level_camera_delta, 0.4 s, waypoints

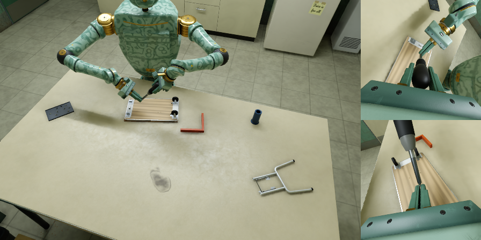R -227 1000 1013, 73 64 -22, -29 1 -96, 2. L -132 887 983, -60 78 18, -12 -31 94, 34. Base. Camera 1854, 0 76 65, 100 -1 0

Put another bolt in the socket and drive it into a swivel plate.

R501500499500500500498 L494508504500500499490 B500500500
